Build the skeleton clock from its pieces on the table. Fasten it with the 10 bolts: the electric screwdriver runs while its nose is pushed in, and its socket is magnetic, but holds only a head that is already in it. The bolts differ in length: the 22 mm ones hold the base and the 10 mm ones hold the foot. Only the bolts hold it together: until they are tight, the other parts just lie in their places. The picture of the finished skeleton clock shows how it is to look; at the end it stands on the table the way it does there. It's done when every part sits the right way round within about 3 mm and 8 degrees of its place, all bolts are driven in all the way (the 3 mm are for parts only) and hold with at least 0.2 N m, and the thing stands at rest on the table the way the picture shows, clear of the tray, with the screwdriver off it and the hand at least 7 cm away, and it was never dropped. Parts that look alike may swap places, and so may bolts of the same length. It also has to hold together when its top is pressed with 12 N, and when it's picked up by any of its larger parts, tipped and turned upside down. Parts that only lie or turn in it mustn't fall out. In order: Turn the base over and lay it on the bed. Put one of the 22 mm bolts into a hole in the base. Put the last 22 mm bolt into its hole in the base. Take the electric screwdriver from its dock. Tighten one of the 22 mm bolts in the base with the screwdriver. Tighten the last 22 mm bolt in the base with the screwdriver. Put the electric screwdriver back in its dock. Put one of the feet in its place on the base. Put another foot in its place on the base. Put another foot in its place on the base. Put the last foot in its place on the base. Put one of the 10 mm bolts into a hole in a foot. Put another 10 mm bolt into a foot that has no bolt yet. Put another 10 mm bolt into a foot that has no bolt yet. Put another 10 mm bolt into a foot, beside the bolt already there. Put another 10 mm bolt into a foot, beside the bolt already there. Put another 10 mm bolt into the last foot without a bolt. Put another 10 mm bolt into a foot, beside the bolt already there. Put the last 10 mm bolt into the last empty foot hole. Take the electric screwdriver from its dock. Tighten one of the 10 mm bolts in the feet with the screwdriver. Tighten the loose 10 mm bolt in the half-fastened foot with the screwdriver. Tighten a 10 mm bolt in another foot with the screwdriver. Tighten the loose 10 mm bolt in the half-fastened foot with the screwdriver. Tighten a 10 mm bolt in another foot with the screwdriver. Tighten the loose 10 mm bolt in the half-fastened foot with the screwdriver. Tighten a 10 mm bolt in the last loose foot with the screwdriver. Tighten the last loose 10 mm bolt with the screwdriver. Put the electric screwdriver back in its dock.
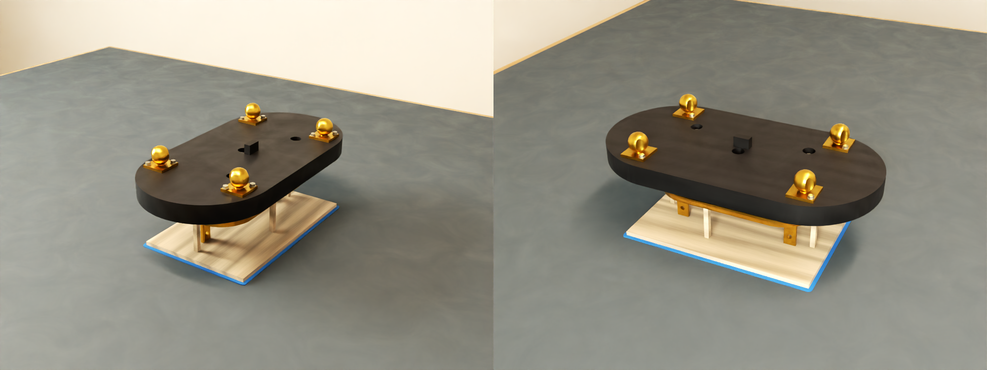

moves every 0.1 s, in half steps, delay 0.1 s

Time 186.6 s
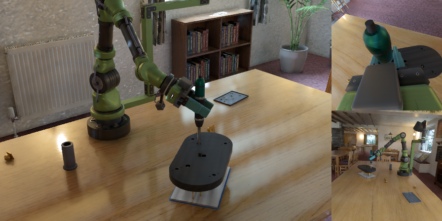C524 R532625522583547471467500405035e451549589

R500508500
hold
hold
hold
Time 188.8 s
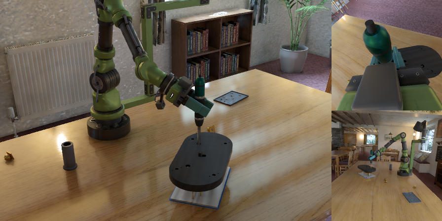C524 R532624522583547471467500406035e451549589

R480474502502502500500
R462472501502504502500
R443472501500506500500
R425476502500506500500
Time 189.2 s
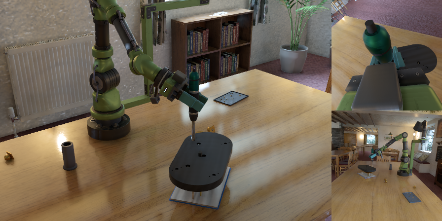C524 R525619522582548469465500406035e445548593

R409482505500508500500
R399486505500510500500
R397488505500510500500
R395490506500508500500
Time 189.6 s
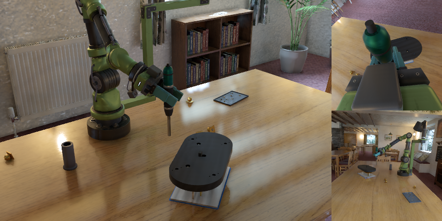C524 R505615523580547464459500409035e431548602

R395494506500510500500
R395498504500510502500
R395498504500510502500
R393500506500510500500
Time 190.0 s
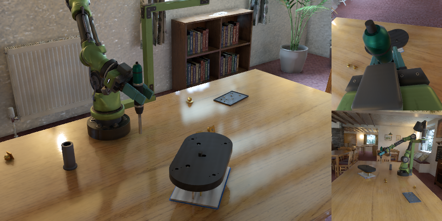C524 R482614524577548458452500412035e421552614

R393502506500510500500
R395504504500510502500
R395506504500510502500
R393510504500510500500
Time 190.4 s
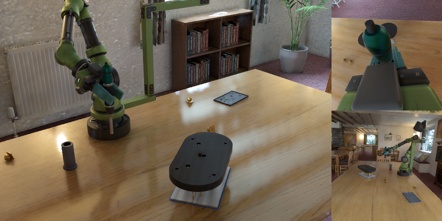C524 R459615526573548452445500416035e417555623

R391512505500510500500
R395514506500508502500
R403516506500508502500
R420520505500508500500
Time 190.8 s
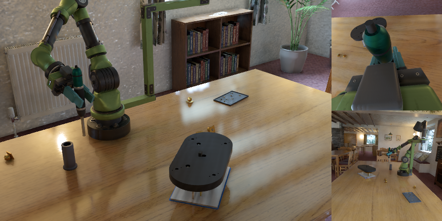C524 R435618527570548447440500420035e415557625

R436524504500506500500
R455530500500504502500
R473536499
R488542500
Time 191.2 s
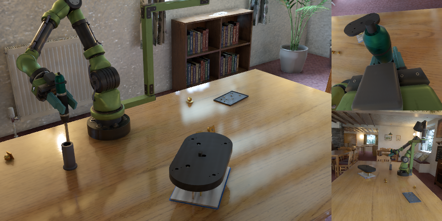C524 R423624528568548444436500423035e410558623

R494550501
R498554500
R500556500
R502552500
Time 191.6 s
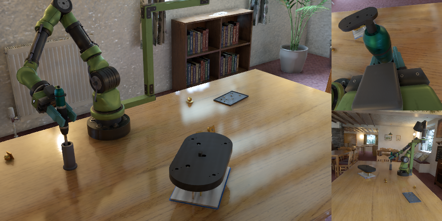C524 R422636528568548444437500423035e401562621

R502544502502502500500
R500532502
R498520500
R500512500
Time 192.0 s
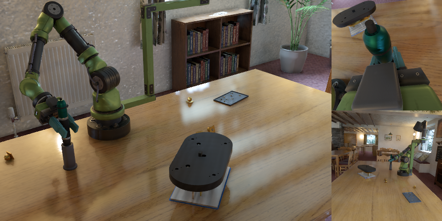C524 R423645528568548444436500423035e393567620

R500506500
R500502500
hold
hold
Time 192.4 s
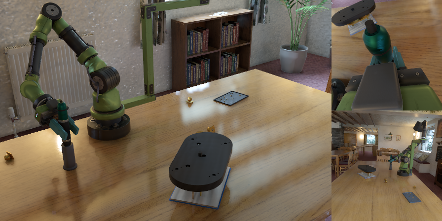C524 R422646528568548444436500423035e392568619

hold
hold
R500500500500500500527
hold
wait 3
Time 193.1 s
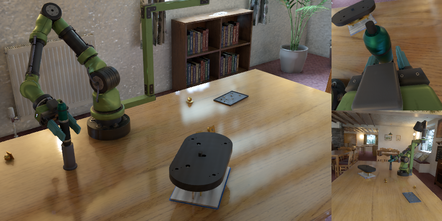C524 R423646528568548444436500423058e392569619

hold
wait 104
R498500502
R496498503e506494499
R493496505
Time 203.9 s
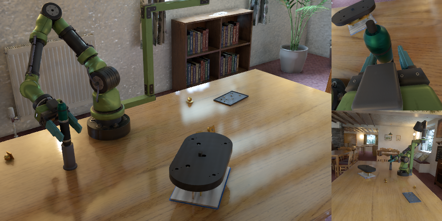C524 R422646528568548444436500423062e392569619

R489494508
R486490511
R483488516
R481488516
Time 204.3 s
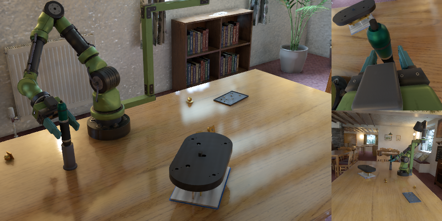C524 R420644530567548444436500423062e394567620

R479486516
R479486516
R481486516
R481482516502500500500
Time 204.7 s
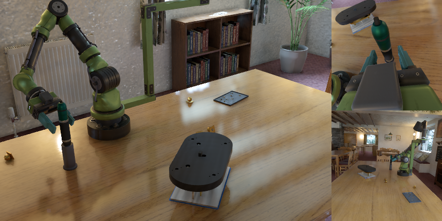C524 R415641534567548444436500423062e397566624

R480474514506500497483e522484498
R481460516513500493500
R481446518521500492500
R481432520528502488500
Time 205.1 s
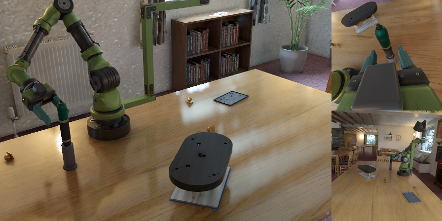C524 R411634538569550447436508424062e403562624

R483422519536500487500e547468471
R489416518542498488500
R495416517547498491500
R503424516552496496500
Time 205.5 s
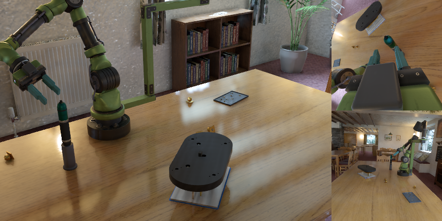C524 R407617542572558462437534430045e413555618

R511432514553492502500e521484459
R521446512553490512500
R526460509553490520500
R533476504548490527500
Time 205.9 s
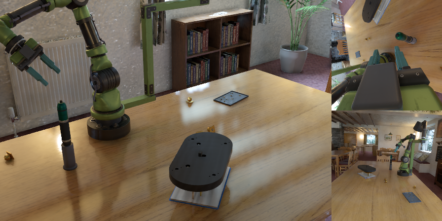C524 R410603545569572492436555446045e419551609

R538490499541492535500
R542502498532494539500e539490482
R544508496524494540500
R548516493518496543500
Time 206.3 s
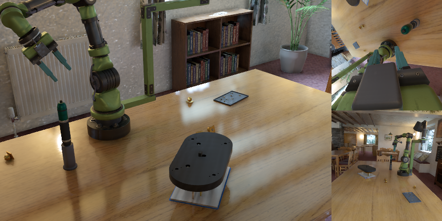C524 R418601545547587517424550458045e428549603

R557526489511498547500
R567532487503498548500
R575534486495500546500
R579538487487502539500
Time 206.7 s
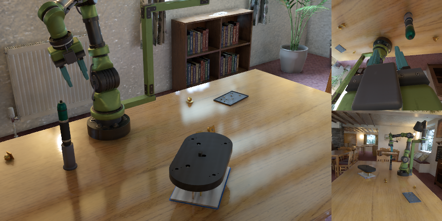C524 R431607542513596523411522459045e429549605

R582544492482502532500
R583552498478502525500
R582556501477502519500
R581556507478502512500
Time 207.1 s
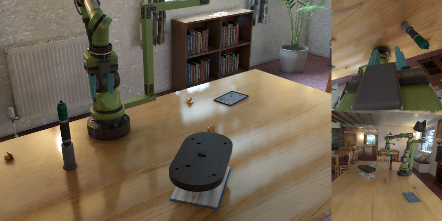C524 R450618540490599509409495459045e429549607

R580556511477502508500
R579558517476500505500
R580560523478500500500
R580558525479500498500
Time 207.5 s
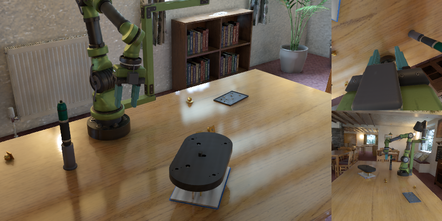C524 R465628542484598493410483460045e430549606

R581558527481500496500
R580556534484500493500
R577556540486500490500
R575554543486500490500
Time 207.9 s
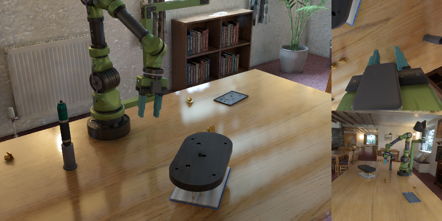C524 R485643550487597477409480463045e437548602

R575552543488500490500
R576554545491500487500
R574556547493500485500
R573556551495500485500
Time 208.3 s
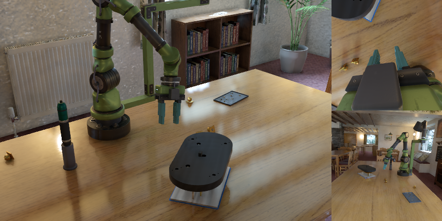C524 R502655560496595469408484464045e448548596

R574554555495500487500
R572550557497500486500
R566544559499500486500e566520506
R559538554502500487500
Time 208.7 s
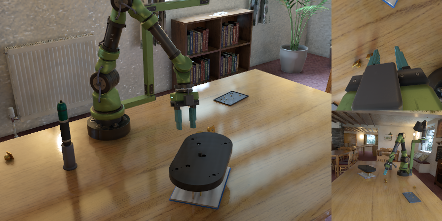C524 R516665571504594467407491464045e464551592

R549530545502500489500
R537520534502502491500
R525512522503500493500
R512508512501500496500
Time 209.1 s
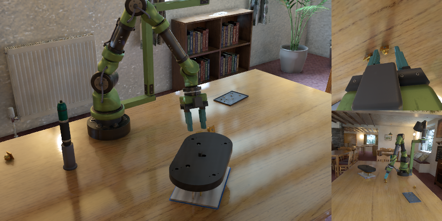C524 R528672582512594468407500464045e474555594

hold
hold
hold
hold
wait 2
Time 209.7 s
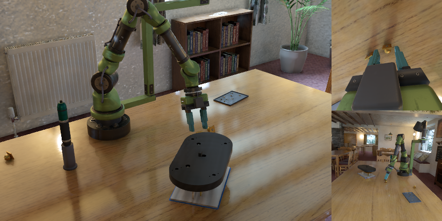C524 R529672583513594469407501464045e475556595

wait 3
R500504498
R500510498
R500516498
R499520496498500500500
R497518496
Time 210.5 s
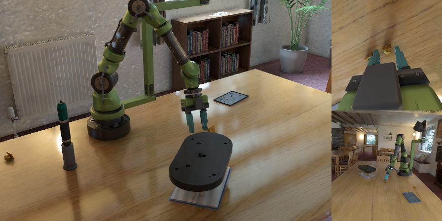C524 R529674583513594469407501464045e477557595

R498512498
R498508500
hold
R500502500
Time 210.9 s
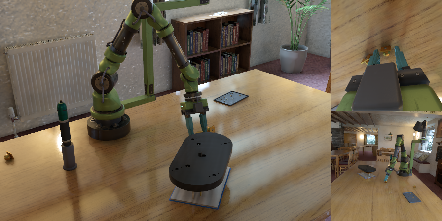C524 R528677582513594468407500464045e479558595

hold
R500500500500502500460
R500500500500502500460
R500500500500500500460
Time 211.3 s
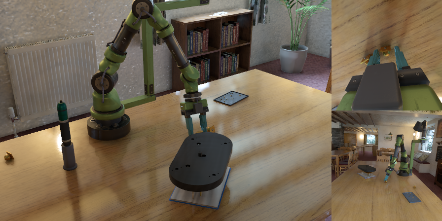C524 R528678582513594468406500465045e480558595

hold
R500500500500500500460
hold
hold
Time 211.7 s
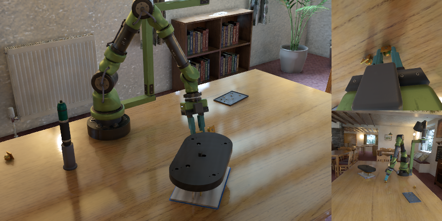C524 R528678582513594468406500465027e480558595

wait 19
R500498500
R500494500
R502486500
R502480498502502502500
R502468489507508503500
